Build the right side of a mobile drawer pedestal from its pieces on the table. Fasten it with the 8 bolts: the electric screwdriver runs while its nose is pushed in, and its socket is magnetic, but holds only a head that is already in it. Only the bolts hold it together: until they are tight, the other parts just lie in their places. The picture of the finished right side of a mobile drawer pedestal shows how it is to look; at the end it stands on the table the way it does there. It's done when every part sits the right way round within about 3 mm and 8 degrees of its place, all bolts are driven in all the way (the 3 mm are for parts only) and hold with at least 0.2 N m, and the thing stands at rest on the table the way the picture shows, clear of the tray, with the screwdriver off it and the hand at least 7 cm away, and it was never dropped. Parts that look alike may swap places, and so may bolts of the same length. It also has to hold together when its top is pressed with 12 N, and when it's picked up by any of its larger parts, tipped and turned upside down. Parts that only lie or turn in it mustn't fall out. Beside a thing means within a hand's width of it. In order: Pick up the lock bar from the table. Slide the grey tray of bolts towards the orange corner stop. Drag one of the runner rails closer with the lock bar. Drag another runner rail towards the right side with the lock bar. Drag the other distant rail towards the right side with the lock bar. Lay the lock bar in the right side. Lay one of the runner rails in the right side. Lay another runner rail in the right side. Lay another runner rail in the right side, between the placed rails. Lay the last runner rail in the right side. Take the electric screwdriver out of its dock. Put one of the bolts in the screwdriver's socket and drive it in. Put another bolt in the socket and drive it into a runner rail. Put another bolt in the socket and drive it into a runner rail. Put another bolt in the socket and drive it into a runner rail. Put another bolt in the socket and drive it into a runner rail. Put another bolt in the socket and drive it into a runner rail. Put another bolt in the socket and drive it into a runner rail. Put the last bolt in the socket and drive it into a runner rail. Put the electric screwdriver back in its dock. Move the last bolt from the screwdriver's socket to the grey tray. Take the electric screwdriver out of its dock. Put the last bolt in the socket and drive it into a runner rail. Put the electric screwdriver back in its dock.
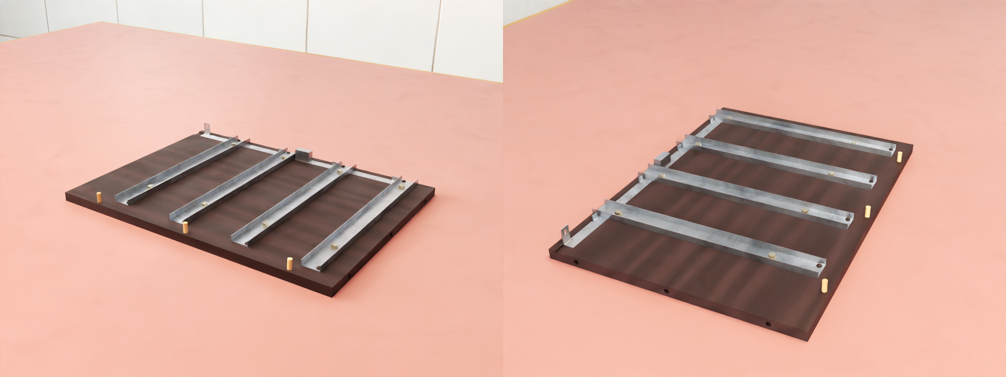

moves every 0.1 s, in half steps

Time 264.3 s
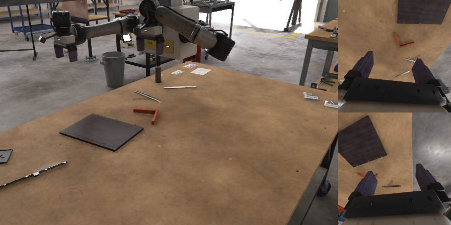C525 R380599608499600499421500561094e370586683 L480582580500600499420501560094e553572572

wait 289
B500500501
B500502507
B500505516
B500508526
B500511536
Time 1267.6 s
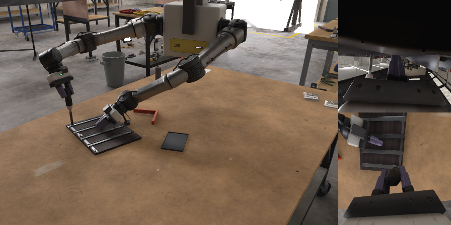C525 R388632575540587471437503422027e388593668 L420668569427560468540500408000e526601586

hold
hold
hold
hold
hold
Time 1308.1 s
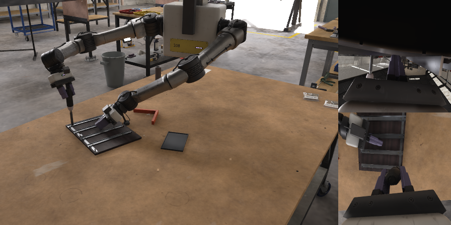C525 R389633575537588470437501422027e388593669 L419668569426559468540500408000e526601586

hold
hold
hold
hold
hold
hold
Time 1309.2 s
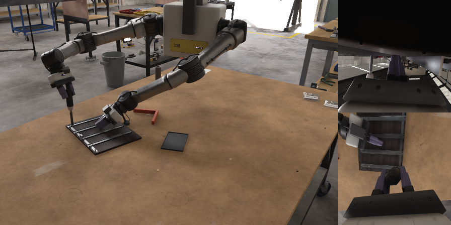C525 R389633575537588470437501422027e388593669 L419668569426559468540500408000e526601586

hold
hold
hold
hold
hold
hold
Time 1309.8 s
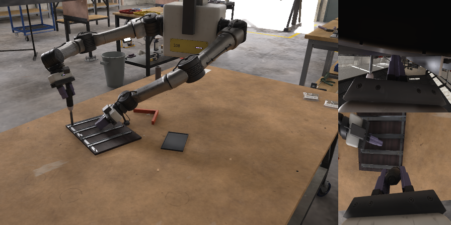C525 R389633575537588470437501422027e388593669 L419668569426559468540500408000e526601586

hold
hold
hold
hold
hold
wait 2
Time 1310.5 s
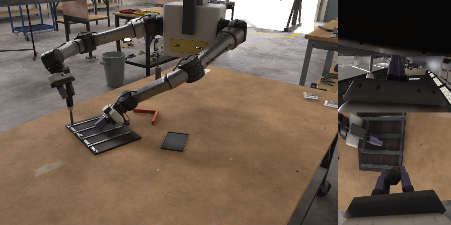C525 R389633575537588470437501422027e388593669 L419668569426559468540500408000e526601586

R505508503
R505504503
R504502502
R503502504
R503500504
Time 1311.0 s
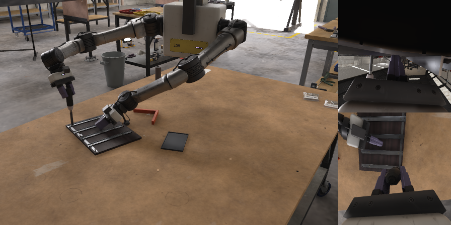C525 R389632575537588470437500422027e388593669 L419668569426559468540500408000e526601586

R504498502
R504496502
R503494504
R501492503
hold
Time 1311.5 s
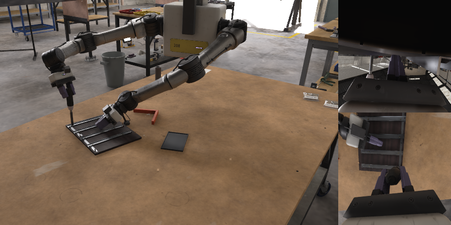C525 R389632575537588470437500422027e388593669 L419668569426559468540500408000e526601586

hold
hold
hold
hold
hold
hold
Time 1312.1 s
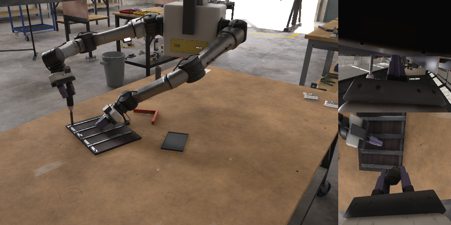C525 R389632575536588470437500422027e388593669 L420668569426559468540500408000e526601586

hold
hold
hold
hold
hold
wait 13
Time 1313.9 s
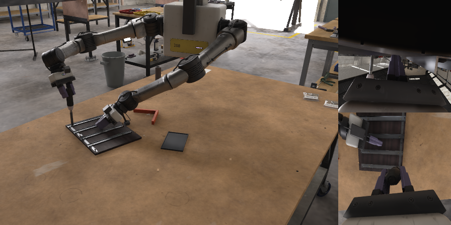C525 R389632574536588470437500422027e388593669 L420668569426559468540500408000e526601586

hold
hold
hold
hold
hold
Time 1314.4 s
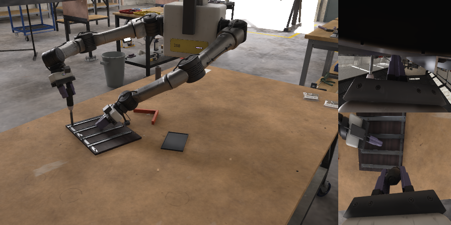C525 R389632574536588470437500422027e388593669 L420668569426559468540500408000e526601586

R501494503
hold
hold
hold
hold
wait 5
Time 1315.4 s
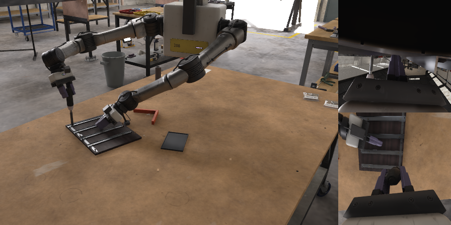C525 R389632574536588470437500422027e388593669 L420668569426559468540500408000e526601586

hold
hold
hold
hold
hold
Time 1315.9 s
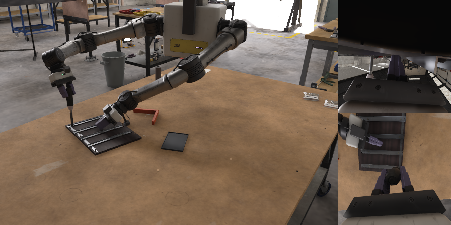C525 R389632574536588470437500422027e388593669 L420668569426559468540500408000e526601586

hold
hold
R499494502
R498494499503500499500
R495496496505500498500
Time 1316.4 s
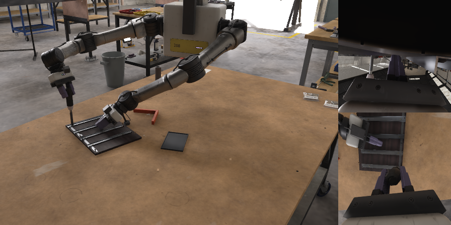C525 R389632574537588471437501422027e388593668 L420668569426559468540500408000e526601586

R495498493508500497500
R495498493508500497500
R494500495508500497500
R495500496506500496500
R496500500
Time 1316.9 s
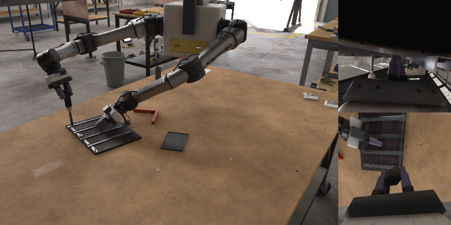C525 R387632572541588476438508422027e390593662 L420668569426559468540500408000e526601586

hold
hold
hold
hold
hold
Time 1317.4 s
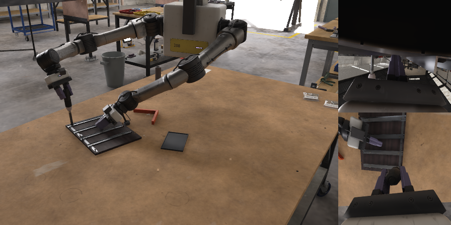C525 R387632572541588476438508422027e390593662 L420668569426559468540500408000e526601586

hold
hold
hold
hold
hold
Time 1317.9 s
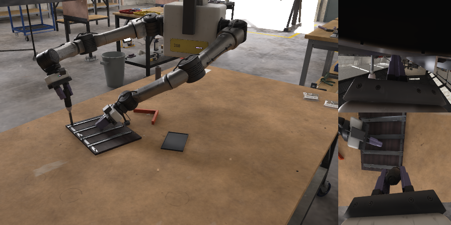C525 R387632572541588476438508422027e390593662 L420668569426559468540500408000e526601586

R496502503503502499500
R494502499505502498500
R493502497508500497500
R491504496509500495500
hold
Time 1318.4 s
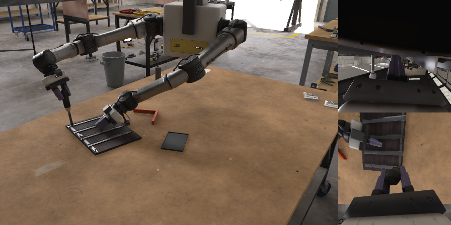C525 R386632570545587480438515423027e392593657 L420668569426559468540500408000e526601586

R498502504
hold
hold
R500502504
hold
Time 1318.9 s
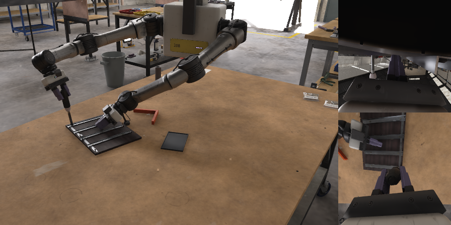C525 R386632570545587481438515423027e392593656 L419668569426559468540500408000e526601586

hold
hold
hold
hold
R498504504504500500500
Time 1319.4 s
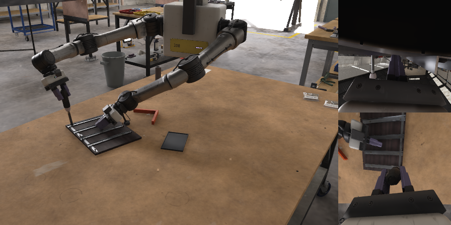C525 R385632570545587481438515423027e392593656 L419668569426559468540500408000e526601586

R497504501505500498500
R496504498507500499500
R498506499507500499500
R500506500505498498500
hold
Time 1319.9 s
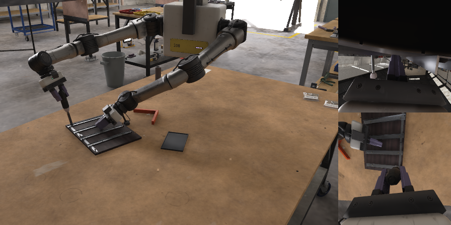C525 R384633568548587485438520424027e395592651 L419668569426559468540500408000e526601586

R504504506
R505504507501500503500
R504504506
hold
hold
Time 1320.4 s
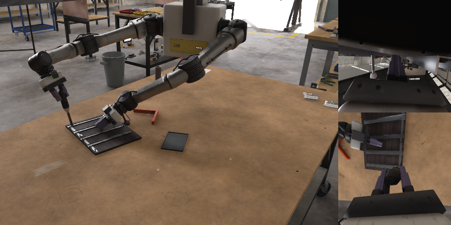C525 R384633568547587485438520424027e395592651 L419668569426559468540500408000e526601586

hold
hold
hold
R502504505502500501500
R501504503504500500500
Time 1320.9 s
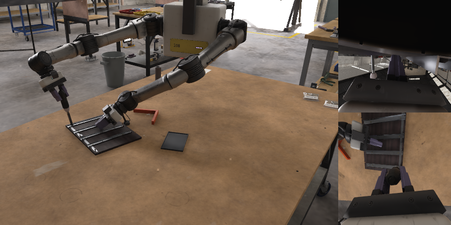C525 R384633568548587485438521424027e395592651 L419668569426559468540500408000e526601586

R499504502
R500506500505500498500
R499504502
hold
hold
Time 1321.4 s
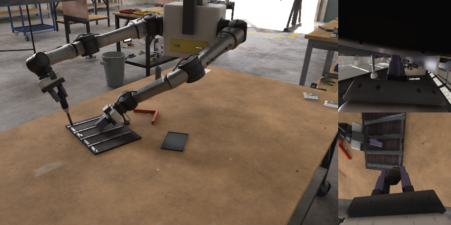C525 R383633567549586487439523425027e396591648 L419668569426559468540500408000e526601586

hold
hold
hold
hold
hold
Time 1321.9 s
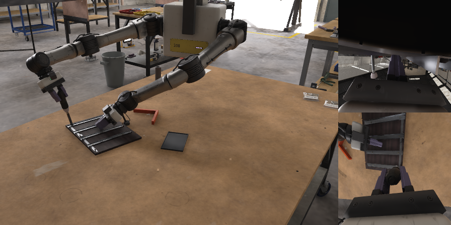C525 R383633567549586487439523425027e396591648 L419668569426559468540500408000e526601586

hold
hold
hold
hold
hold
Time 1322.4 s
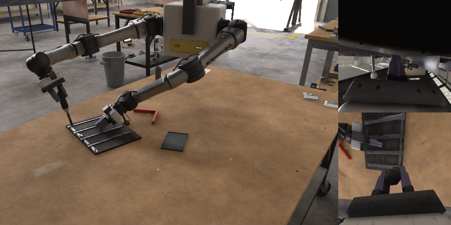C525 R383633567549586487438523425027e396591648 L419668569426559468540500408000e526601586

hold
hold
hold
hold
hold
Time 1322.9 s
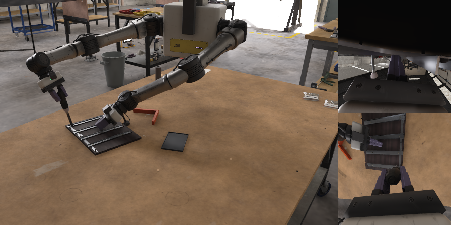C525 R383633567549586487439523425027e396591648 L419668569426559468540500408000e526601586

hold
hold
hold
hold
hold
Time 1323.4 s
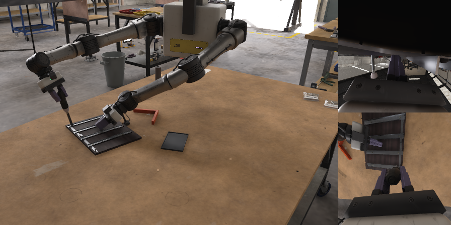C525 R383633567549586487438523425027e396591648 L419668569426559468540500408000e526601586

hold
hold
hold
hold
hold
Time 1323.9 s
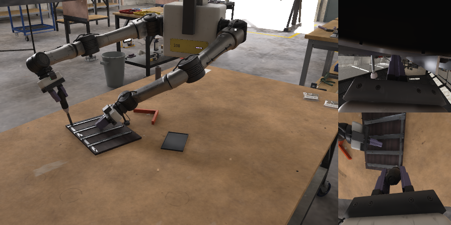C525 R383633567549586487439523425027e396591648 L419668569426559468540500408000e526601586

hold
hold
hold
hold
hold
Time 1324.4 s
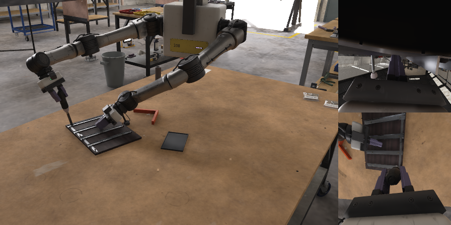C525 R383633567549586487439523425027e396591648 L419668569426559468540500408000e526601586

hold
hold
hold
hold
hold
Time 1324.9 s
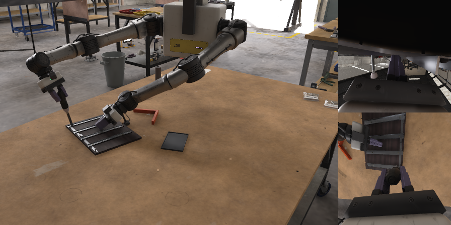C525 R383633567549586487439523425027e396591648 L419668569426559468540500408000e526601586

hold
hold
hold
hold
hold
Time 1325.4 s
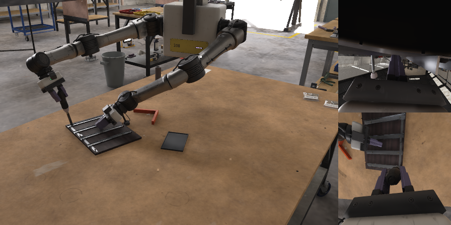C525 R383633567549586487439523425027e396591648 L419668569426559468540500408000e526601586

hold
hold
hold
hold
hold
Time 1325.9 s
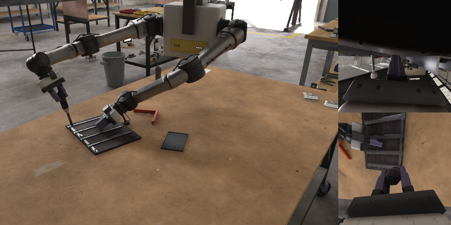C525 R383633567549586487439523425027e396591648 L419668569426559468540500408000e526601586

hold
hold
hold
hold
hold
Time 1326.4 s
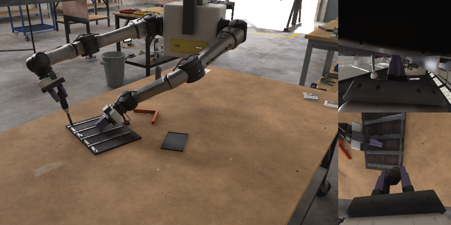C525 R383633567549586487439523425027e396591648 L419668569426559468540500408000e526601586

hold
hold
hold
hold
hold
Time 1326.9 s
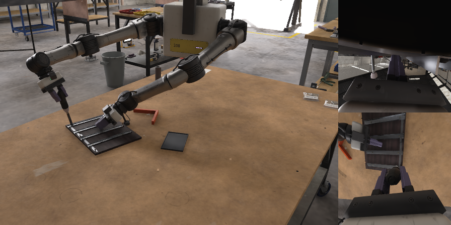C525 R383633567549586487439523425027e396591648 L419668569426559468540500408000e526601586

R501504503503498499500
R497506496508498497500
R495508491512500494500
R494508490512500494500
R495510493510500494500
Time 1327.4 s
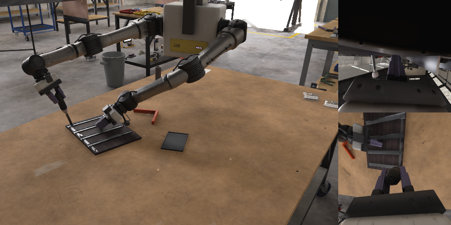C525 R382634565553585492440530426027e403589637 L419668569426559468540500408000e526601586

R499508497506500496500
Re535482459
R504506506502500501500
hold
hold
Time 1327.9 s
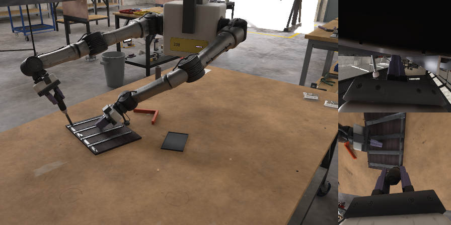C525 R381634564554584495441534427027e411585627 L419668569426559468540500408000e526601587

hold
hold
R504504506e515490483
hold
hold
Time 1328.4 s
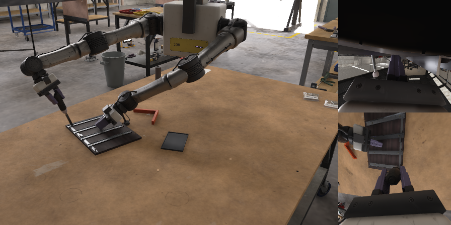C525 R381634564554584494440534427027e413584625 L419668569426559468540500408000e526601587

hold
hold
hold
hold
hold
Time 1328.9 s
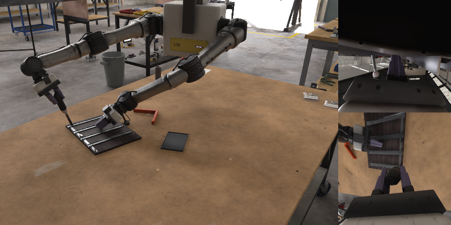C525 R381634564554584494440534427027e413584625 L419668569426559468540500408000e526601587

hold
hold
hold
hold
hold
